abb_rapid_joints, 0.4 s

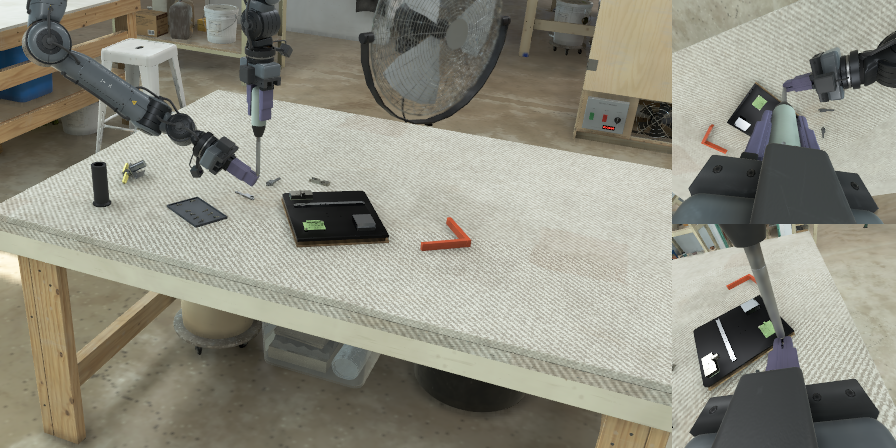R joints 14 23 -77 75 27 -10 37, 448 -11 913, 76 47 -46, 53 -85 0, 2. L joints 85 5 -112 82 -67 -2 77, 461 0 1083, 0 0 -100, -100 0 0, 35. Torso joints 680. Base. Camera 1841 -1016 1663, -65 61 -45, 66 75 6
T_ROB_R: MoveAbsJ [14.3,23.1,-77.0,74.8,27.2,-9.9,36.9], vmax, fine, tool0;
T_ROB_R: g_MoveTo 1.6;
T_ROB_L: MoveAbsJ [85.0,5.1,-112.4,81.7,-67.1,-1.6,77.0], vmax, fine, tool0;
T_ROB_L: g_MoveTo 34.9;
Set_torso [680.4];
Set_base [0.0,0.0,0.0];

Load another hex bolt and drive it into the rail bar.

T_ROB_R: MoveAbsJ [14.3,23.1,-76.9,74.9,27.2,-9.8,36.8], vmax, fine, tool0;
T_ROB_R: g_MoveTo 0.2;
T_ROB_L: MoveAbsJ [85.0,5.2,-112.4,81.8,-67.0,-1.8,77.1], vmax, fine, tool0;
T_ROB_L: g_MoveTo 0.4;
